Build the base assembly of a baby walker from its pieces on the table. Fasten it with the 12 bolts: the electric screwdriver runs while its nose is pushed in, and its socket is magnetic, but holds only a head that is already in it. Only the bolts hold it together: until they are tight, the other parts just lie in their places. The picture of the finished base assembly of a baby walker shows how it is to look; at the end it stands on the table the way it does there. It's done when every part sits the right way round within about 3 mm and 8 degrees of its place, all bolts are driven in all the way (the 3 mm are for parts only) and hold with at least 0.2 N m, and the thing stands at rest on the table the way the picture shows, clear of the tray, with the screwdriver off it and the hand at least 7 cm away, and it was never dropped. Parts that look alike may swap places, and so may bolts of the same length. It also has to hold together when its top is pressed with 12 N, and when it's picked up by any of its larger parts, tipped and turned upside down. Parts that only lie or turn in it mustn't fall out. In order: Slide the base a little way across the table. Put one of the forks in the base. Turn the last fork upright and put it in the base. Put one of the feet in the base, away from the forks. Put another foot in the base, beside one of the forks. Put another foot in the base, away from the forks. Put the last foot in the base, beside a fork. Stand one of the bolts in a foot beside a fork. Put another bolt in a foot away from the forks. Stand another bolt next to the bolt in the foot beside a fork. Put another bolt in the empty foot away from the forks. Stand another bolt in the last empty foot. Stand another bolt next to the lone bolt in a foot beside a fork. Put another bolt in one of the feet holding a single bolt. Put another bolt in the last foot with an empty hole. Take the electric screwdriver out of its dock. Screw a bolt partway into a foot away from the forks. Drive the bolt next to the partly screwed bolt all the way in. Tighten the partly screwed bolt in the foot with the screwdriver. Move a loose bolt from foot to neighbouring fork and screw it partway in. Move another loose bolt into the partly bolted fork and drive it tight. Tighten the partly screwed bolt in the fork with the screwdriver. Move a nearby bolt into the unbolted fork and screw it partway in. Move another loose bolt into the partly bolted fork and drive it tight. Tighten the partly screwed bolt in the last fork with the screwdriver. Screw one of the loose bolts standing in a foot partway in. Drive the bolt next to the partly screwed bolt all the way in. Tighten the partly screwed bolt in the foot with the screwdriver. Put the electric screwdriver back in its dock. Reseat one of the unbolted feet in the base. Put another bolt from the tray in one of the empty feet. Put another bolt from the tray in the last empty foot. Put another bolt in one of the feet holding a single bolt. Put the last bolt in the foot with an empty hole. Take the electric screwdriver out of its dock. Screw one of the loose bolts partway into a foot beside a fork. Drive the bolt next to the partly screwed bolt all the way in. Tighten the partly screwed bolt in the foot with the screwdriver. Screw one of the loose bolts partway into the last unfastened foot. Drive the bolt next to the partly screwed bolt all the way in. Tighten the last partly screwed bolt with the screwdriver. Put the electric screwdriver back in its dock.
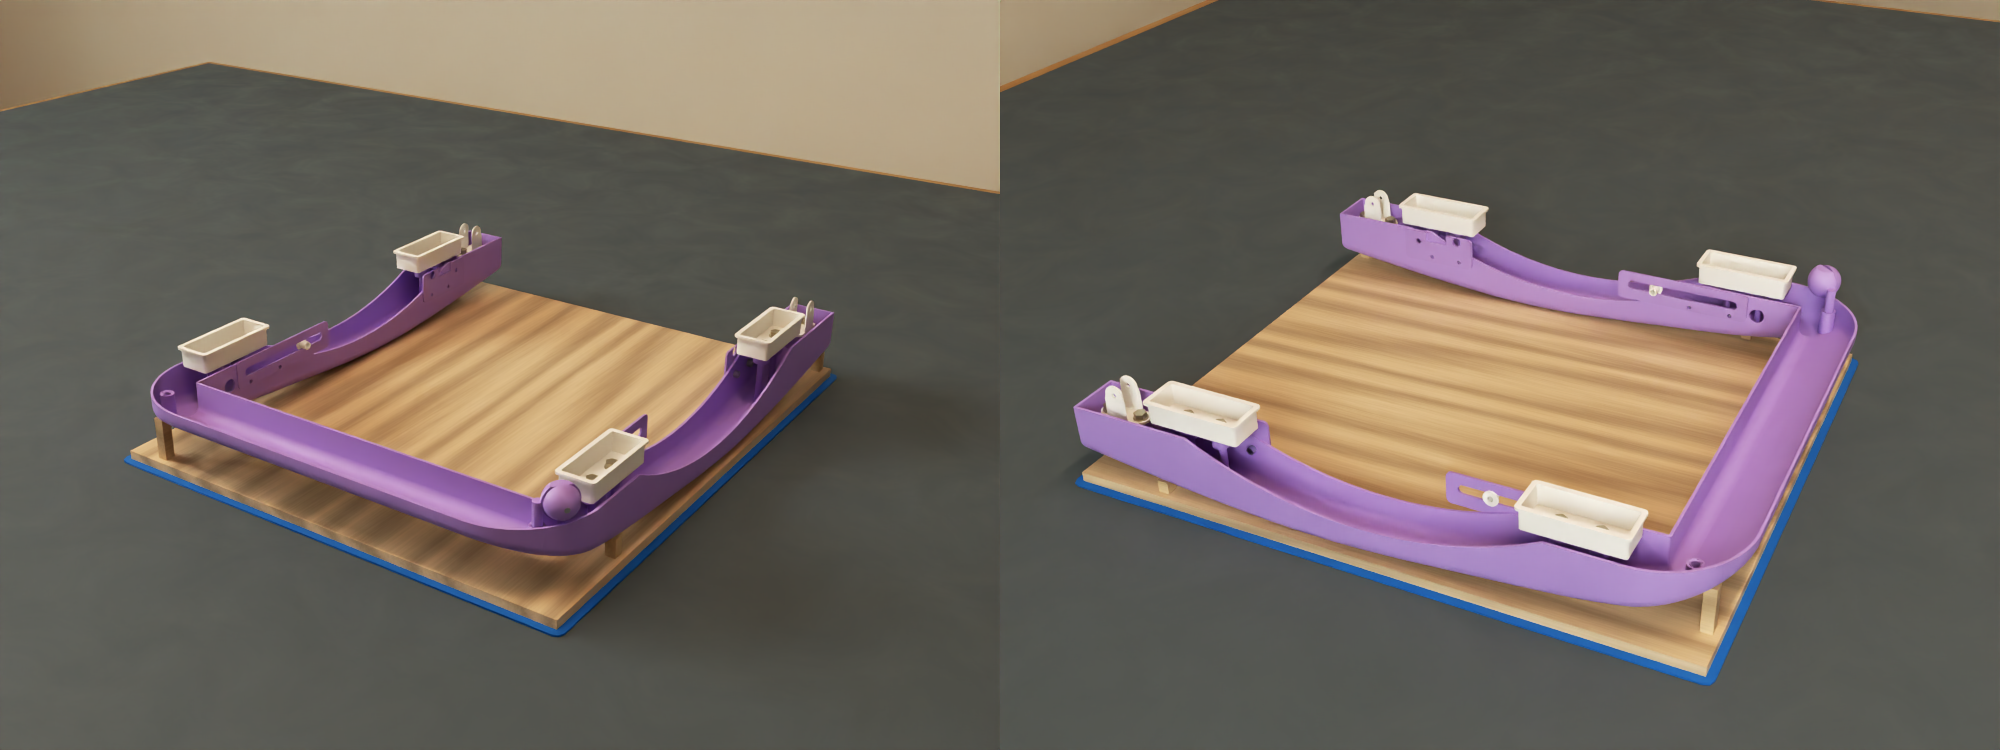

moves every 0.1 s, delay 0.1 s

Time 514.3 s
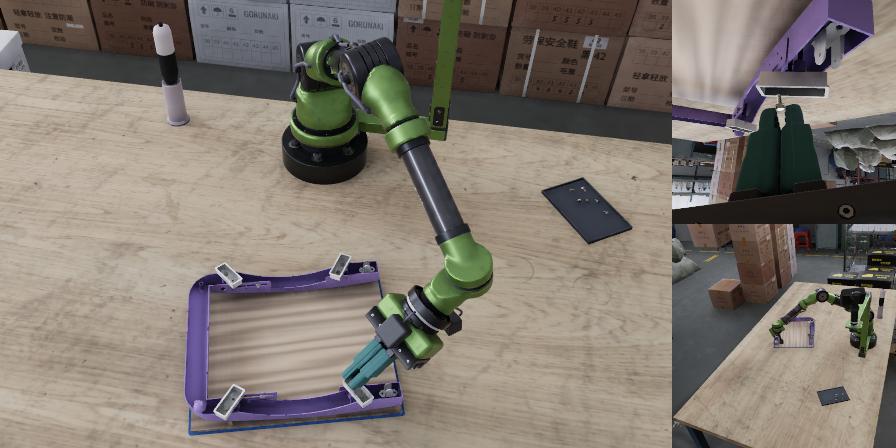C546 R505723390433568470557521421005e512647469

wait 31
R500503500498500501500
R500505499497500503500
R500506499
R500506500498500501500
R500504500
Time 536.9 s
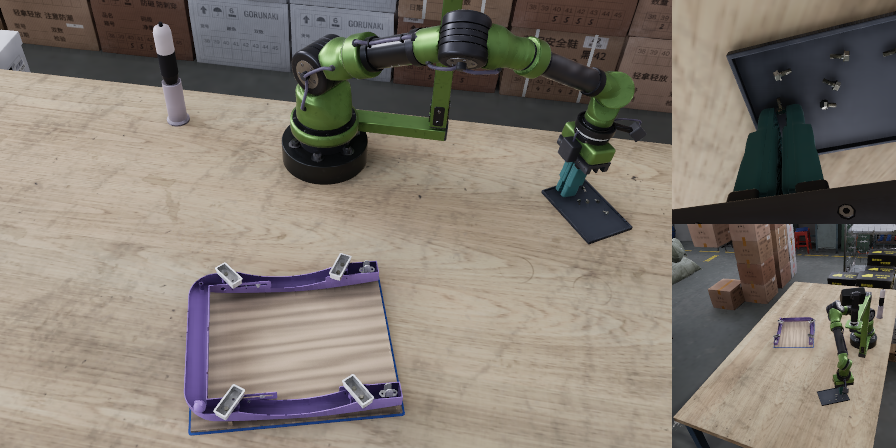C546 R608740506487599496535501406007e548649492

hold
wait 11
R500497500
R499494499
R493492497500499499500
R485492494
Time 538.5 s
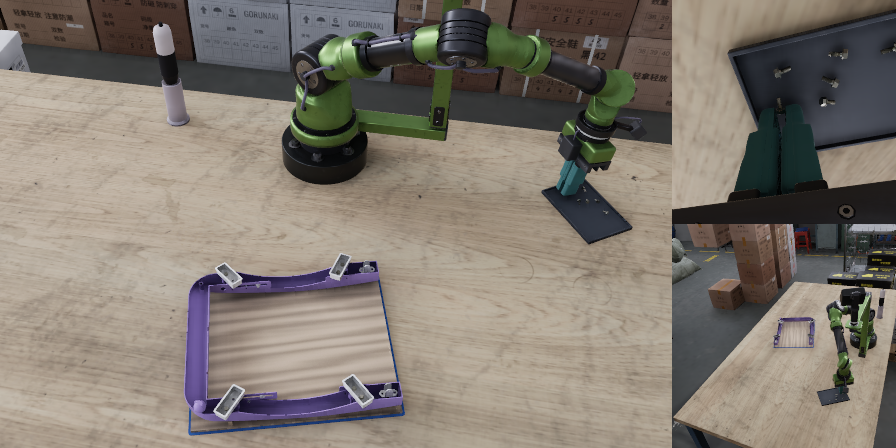C546 R608739505487599496535501406006e547649492

R480494492500498499500
R477498490500498499500
R480501492500498500500
R487504495
hold
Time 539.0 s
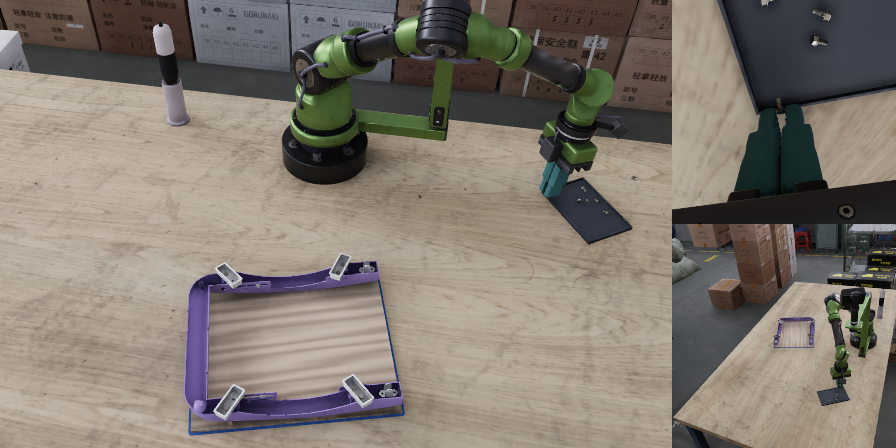C546 R598736501489599496538500407006e538642488

R498502499
hold
hold
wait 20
R500501500
R501502499
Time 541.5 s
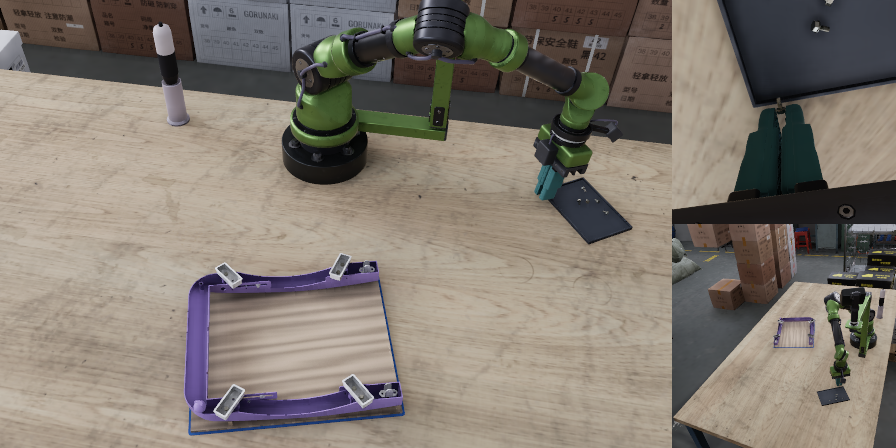C546 R597737501488599496538500407006e538642488

R501503499
R501503500
hold
R500501500
hold
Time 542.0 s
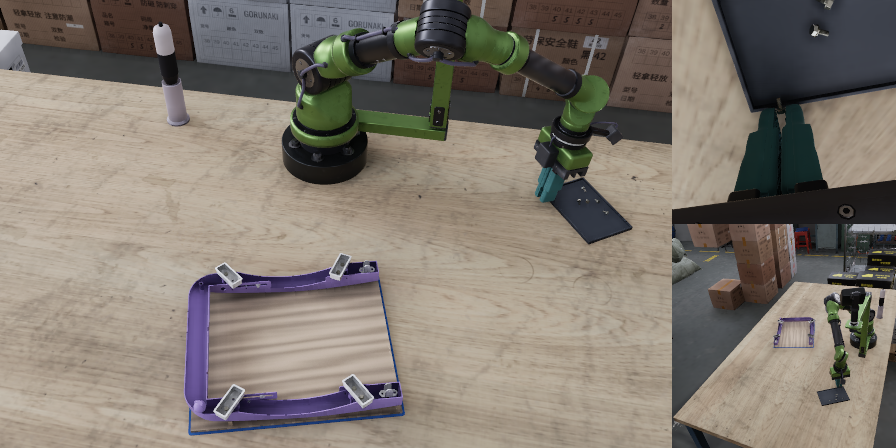C546 R597739501488599496538500407006e538643488

hold
Re501493509
R500500500500500499505
hold
R500500500500500500500
hold
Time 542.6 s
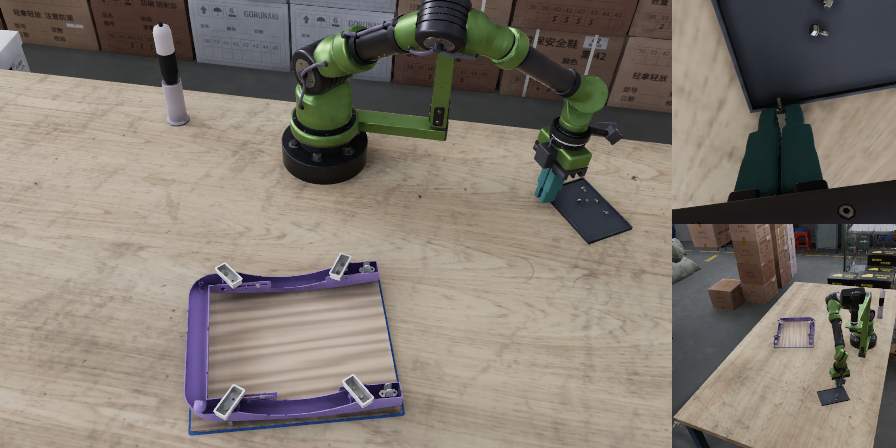C546 R597739501489599496538500407006e539641490

hold
hold
hold
R500500500500500499500
R500500500501500497500
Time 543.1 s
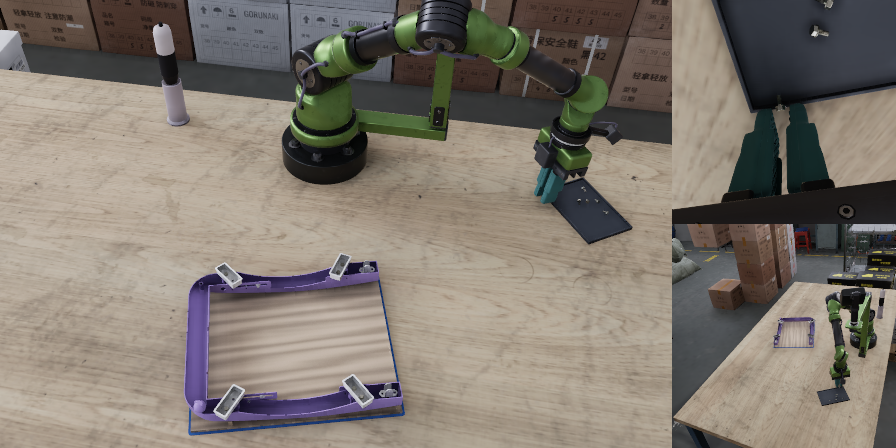C546 R597739501489599496538500408011e539641490

R500500500503500493500
R500501500505499489500
R501501500505499487500
R501501500505500487500
R500500500504500490500
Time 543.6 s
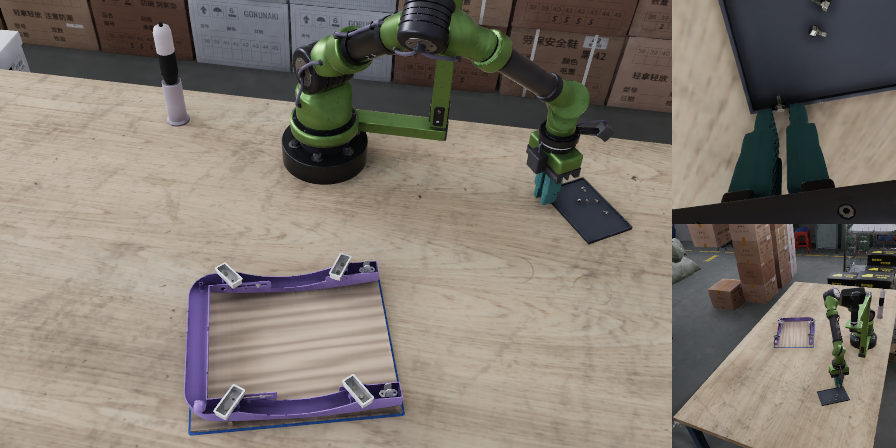C546 R598739501506600502539499408011e532639486

R500500500503500494500
hold
hold
hold
hold
Re512477536
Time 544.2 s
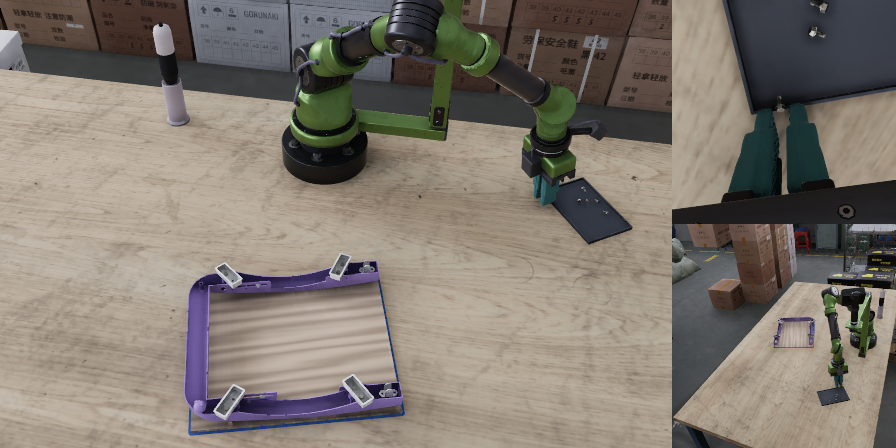C546 R598739501514599506539500408011e527638483

hold
hold
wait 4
R500500500500500500497
hold
hold
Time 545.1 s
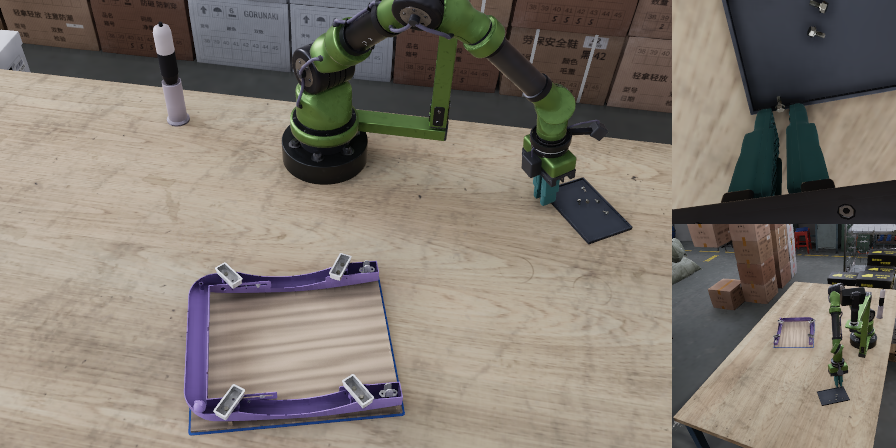C546 R598739501514599506539500408011e530632492

hold
R500500500500500500497
hold
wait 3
R500500500500500500507
hold
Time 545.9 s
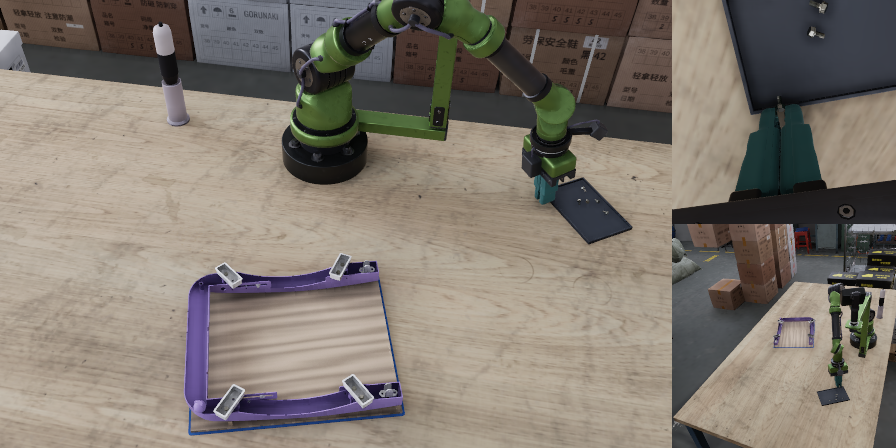C546 R598739501514599506539500408005e530632492

hold
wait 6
R500499500
R499496500
R498488497500497501500
R496480493500494501500
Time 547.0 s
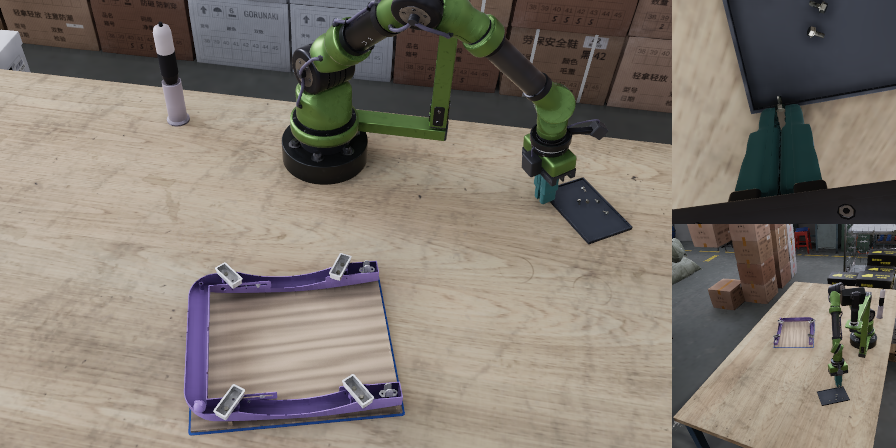C546 R597739501514599506539500408005e530632493

R492472484500489502500
R487467476499484504500
R482465470498478506500
R479466465498473506500
R475471463497471506500
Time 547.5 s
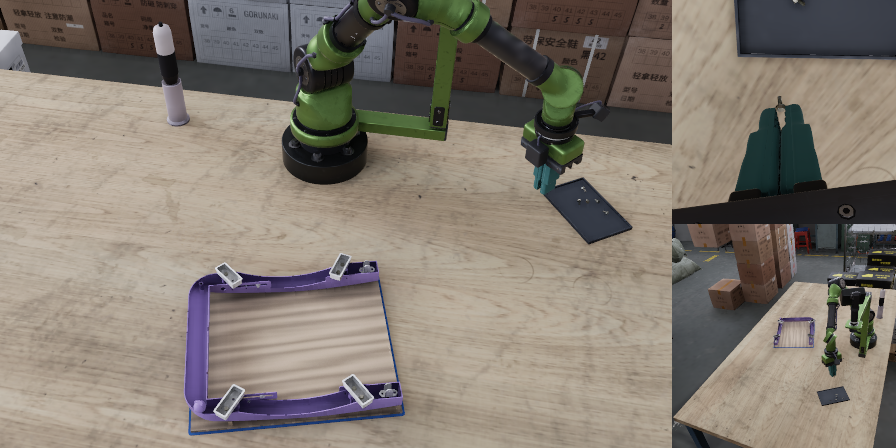C546 R592723491507600507560501420005e520627492

R472478463496471506500e483497495
R471486465496471506500
R470494466495471506500
R469499468494470505500
R467501469494471504500
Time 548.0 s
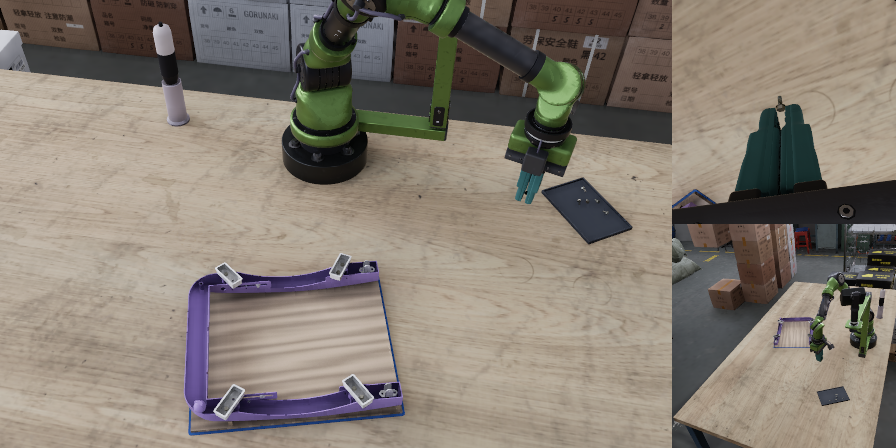C546 R577713471495600500593505462005e511625490

R466500470494471504500
R465500471494471503500
R463500474493471502500e474491510
R462500475493471501500
R461500477493471500500
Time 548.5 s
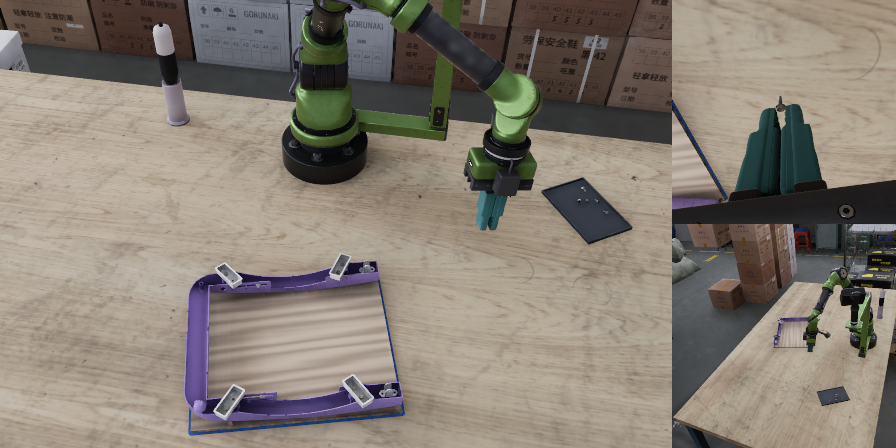C546 R558713456493599485598509516005e499621494

R460500479493472500500
R459500480493472499500
R458500481494472499500e467496518
R457500484494472498500
R456500486494472497500
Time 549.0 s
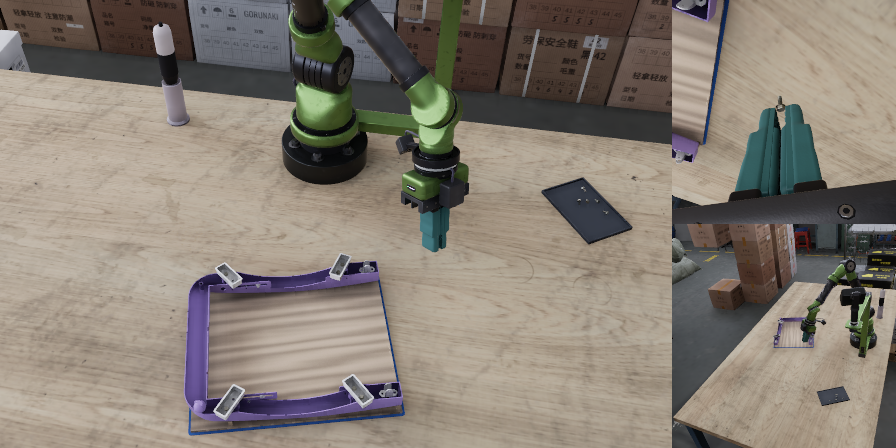C546 R536713444507596472577513563005e483616504

R455500488495472496500e440517508
R455499490495472496500
R462499493496477496500
R470501495497482497500
R475502497498485498500
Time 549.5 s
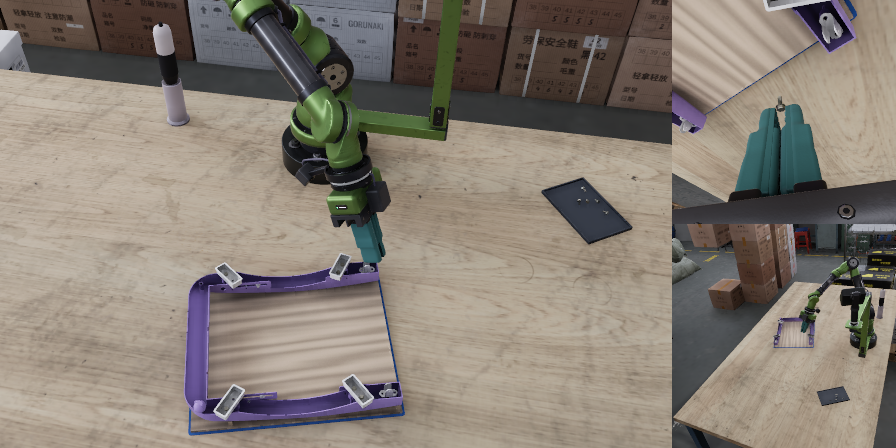C546 R513713439529591471539516591005e453626510

R477502498499485498500e492503509
R478501499499486497500e520480511
R478499498499487497500e523479508
R478499499498487498500e511491504
R479500500498487497500e500500501
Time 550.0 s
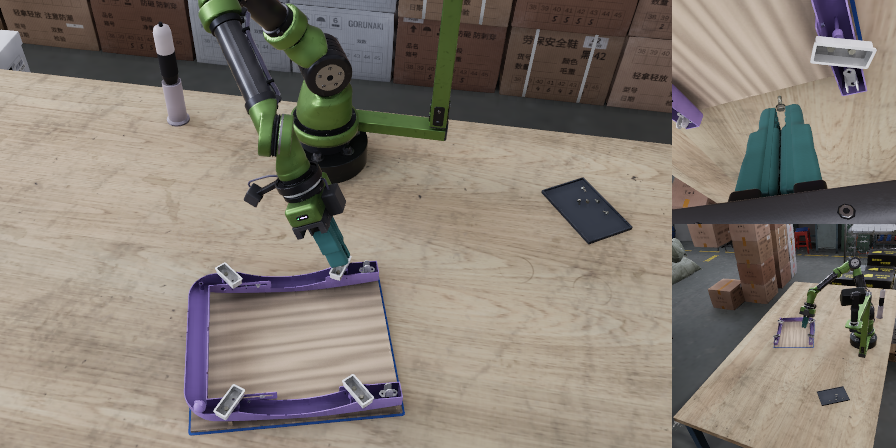C546 R500713438541589478514517597005e451626514

R473500501499484496500e491507498
R464500502500477495500e483515494
R457501504500473494500e482518489
R455501506500472493500e487518484
R457502508501472494500e487520481
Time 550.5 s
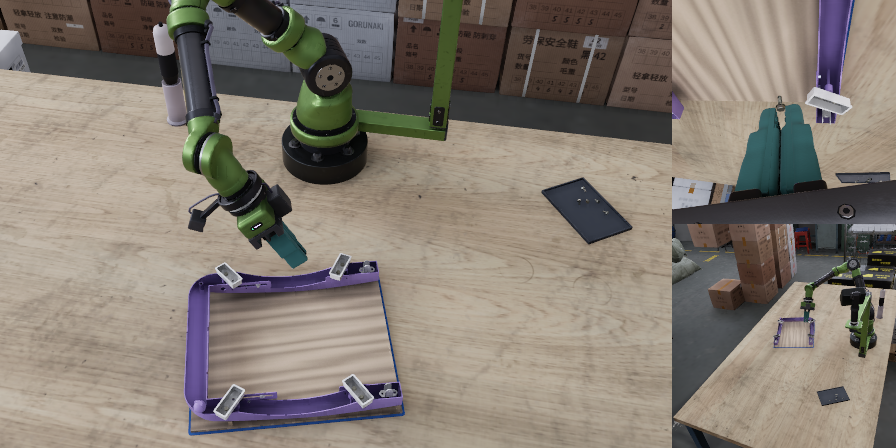C546 R483713439554584494481519596005e445631512

R459505510501472494500
R464510510502475495500
R471515510502480496500e472542491
R480517508502486498500e464554501
R486517505501492499500e472547504
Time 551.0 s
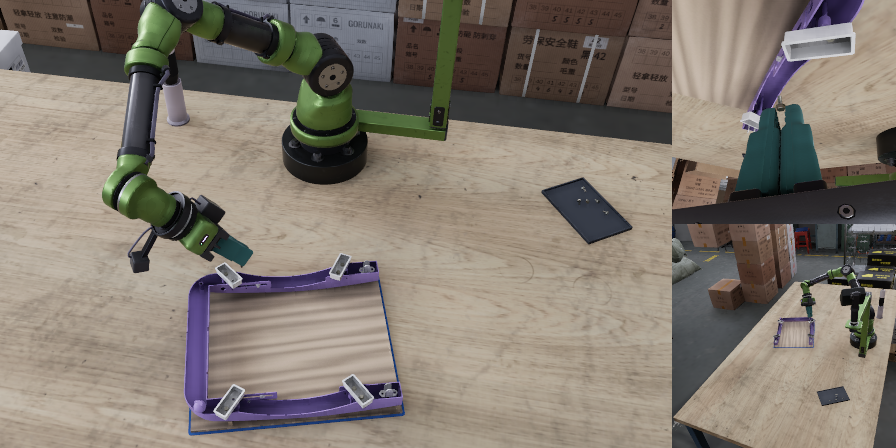C546 R463717444559578523442521578005e435646504

R493514502e485530501
R498509501500499500500
R500504500500499500500
hold
hold
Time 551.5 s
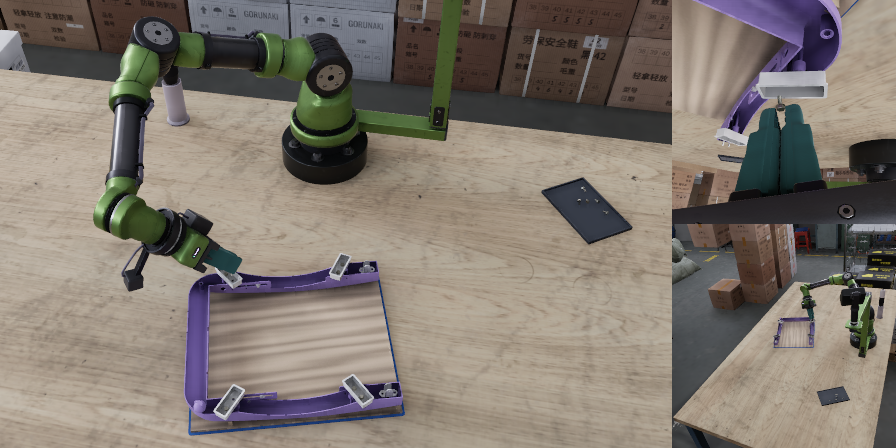C546 R459723445558577528436521574005e427661505

hold
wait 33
R500501500500500499500
R500504500
R499506500501500499500
R500506500501500499500
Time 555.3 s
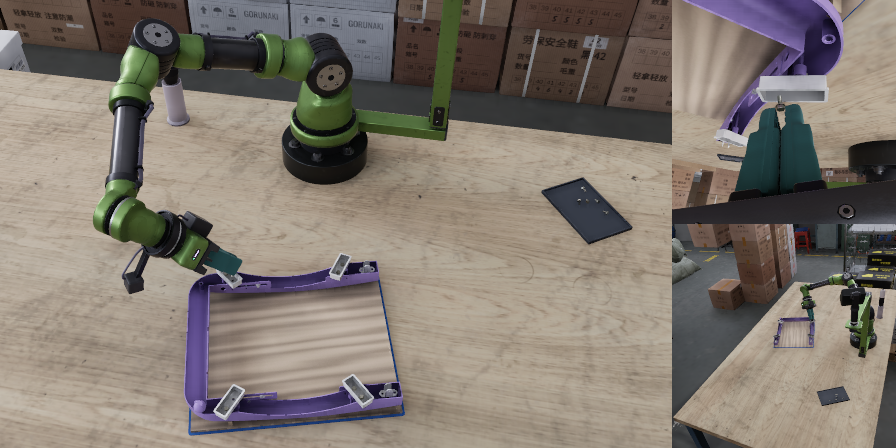C546 R459724445558576528436522574005e427661505

R500505500
R500503500
hold
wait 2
Re496507502
hold
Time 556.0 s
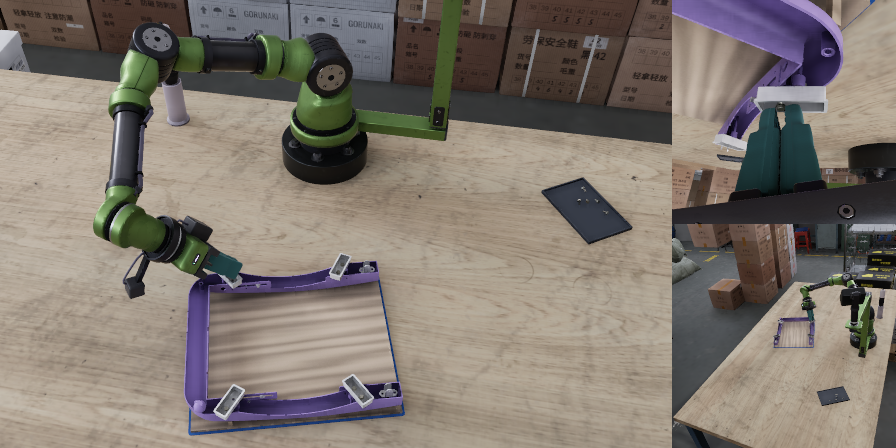C546 R459726445559575529436522574005e426663504

hold
hold
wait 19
R499500500500500499500
R499500500500500498500
hold
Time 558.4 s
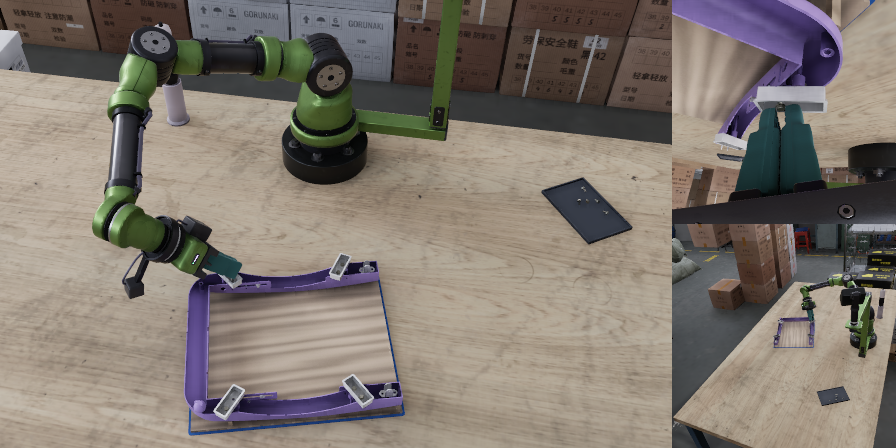C546 R459726445560575529436523574005e426665504

hold
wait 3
Re496509503
hold
hold
hold
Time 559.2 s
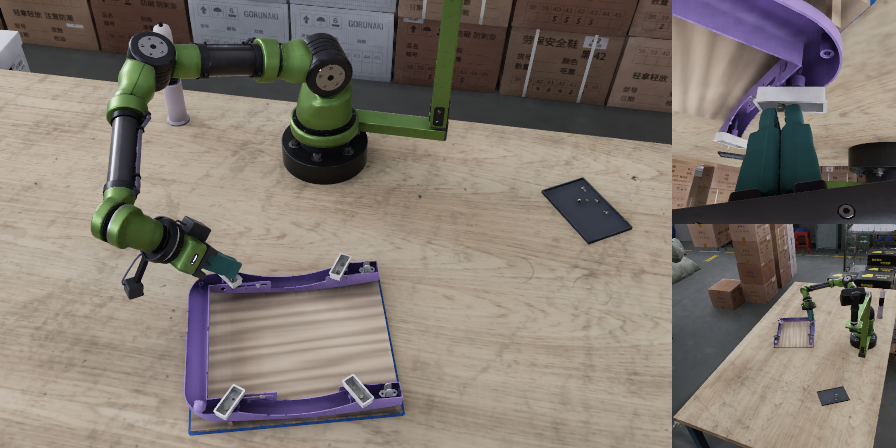C546 R459726445560574529437523574005e424668505

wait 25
R500501500
R500502500
R500502500
R500502500
hold
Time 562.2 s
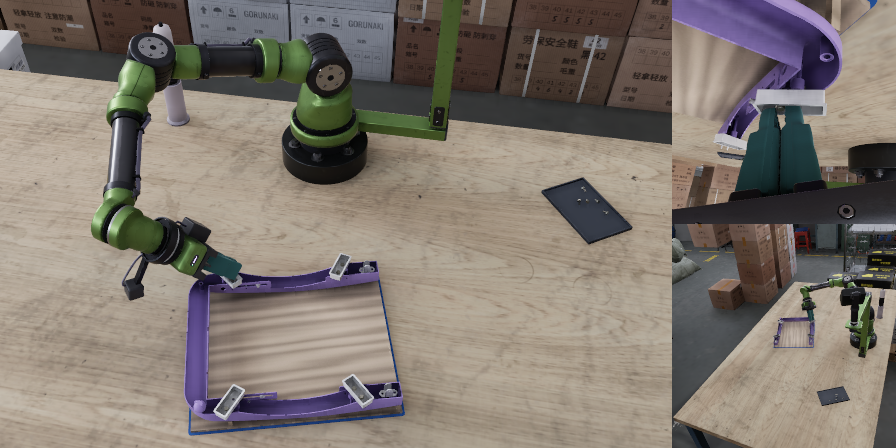C546 R459726445560574529437523574005e424668505

R500501500
hold
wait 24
R500499500
hold
hold
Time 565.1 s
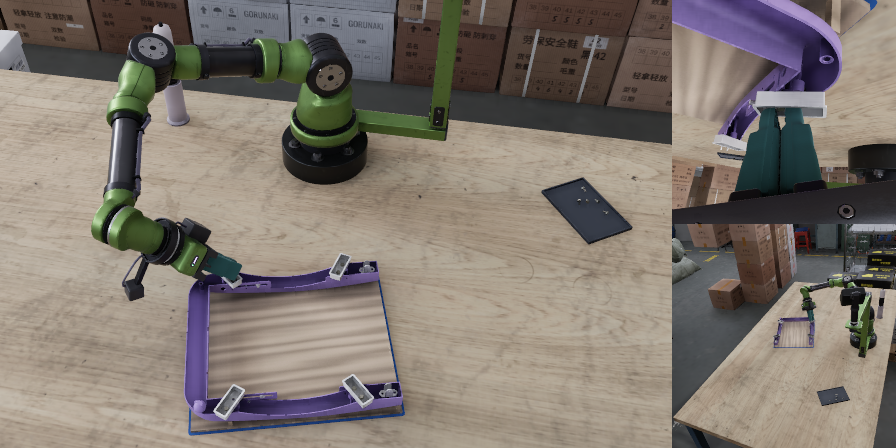C546 R459726445560574529437523574005e424668505

hold
hold
hold
R500500500500500500515
R500500500500500500504
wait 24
R500499500
R500494500
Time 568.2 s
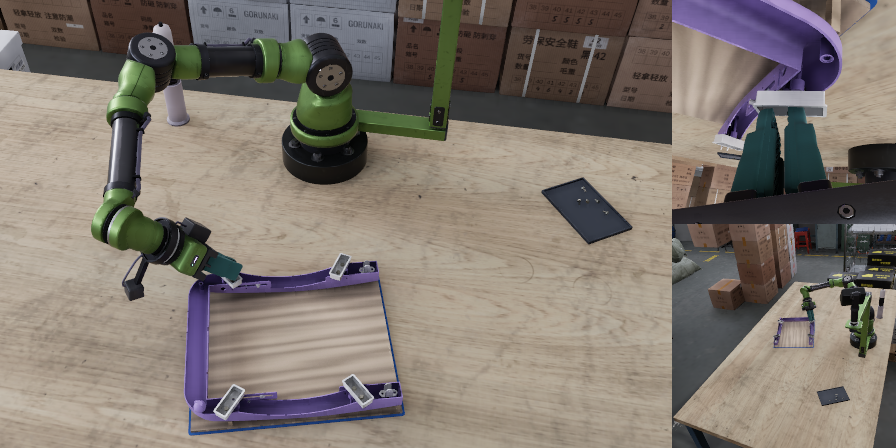C546 R459726445560574529437523574009e424668505

R500487500e500497502
R500484500
R500485500e500498502
R500490500
hold
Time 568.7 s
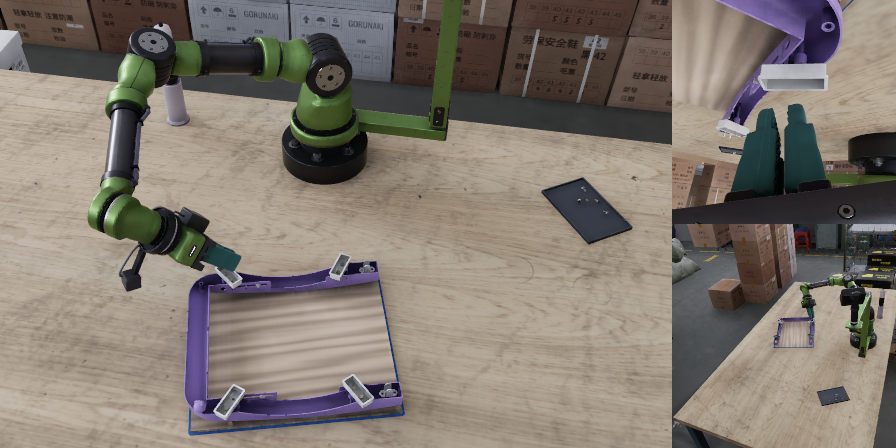C546 R459720445560575529436523574009e425666506

hold
hold
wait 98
R500497500
R501494500
R505487498500499500500e501497499
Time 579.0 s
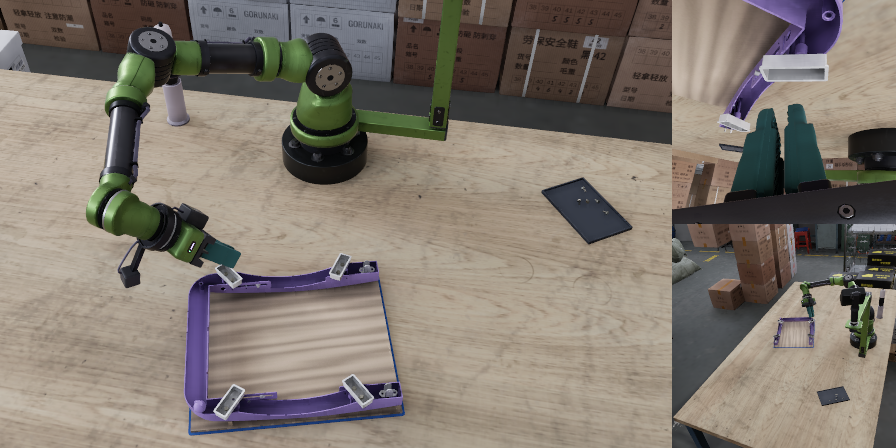C546 R459719445560574529437523574009e425666506

R510480496500498500500
R519478493499496501500
R528481491499493502500
R537488490499491503500e512495479
R543495490499491503500
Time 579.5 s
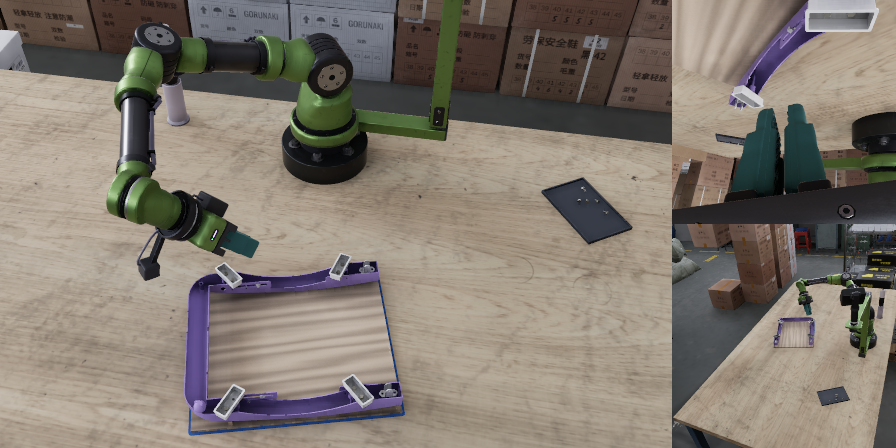C546 R469709442556576533430522568009e428661502

R546499492498491503500
R547500493498490503500
R547500495498490502500
R546500496498491502500e519501476
R546500498498491503500
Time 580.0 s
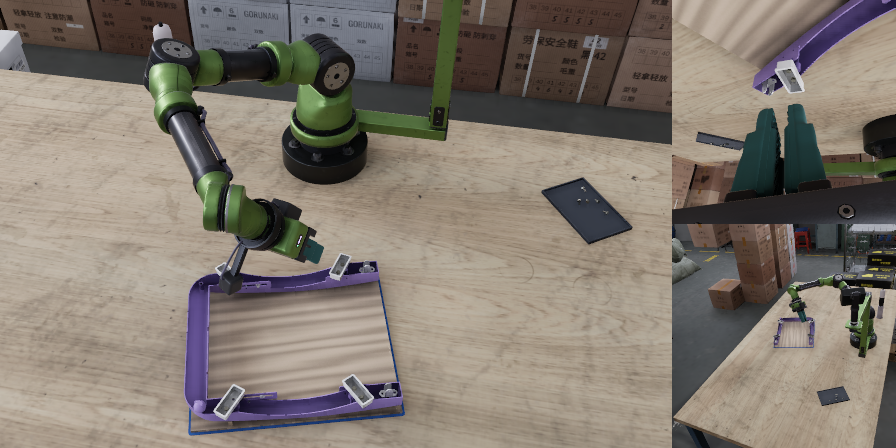C546 R494708438545580540418520553009e437660488

R546500500498490503500
R546499502497490502500e524500478
R546500504497491502500
R547501507498491502500
R547501509498490502500
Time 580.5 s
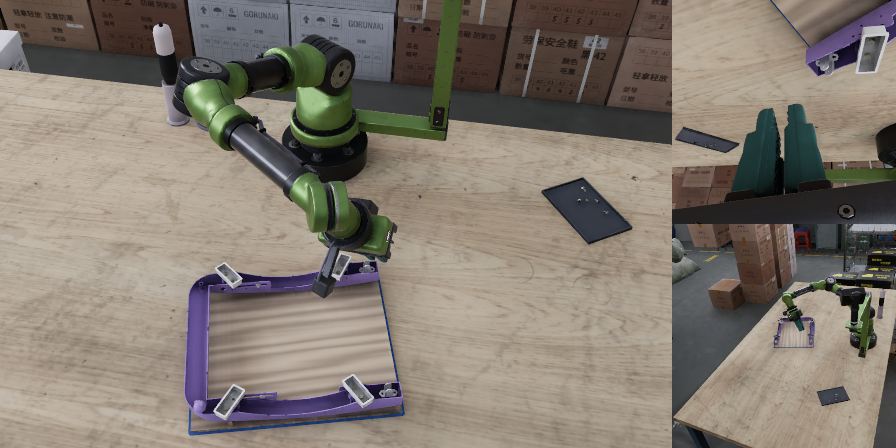C546 R519708439533584543408517536009e450660476

R545500510497490502500e530500483
R544499512497491502500
R544499514497491502500
R543500515497491502500
R543500517497491502500e534500489
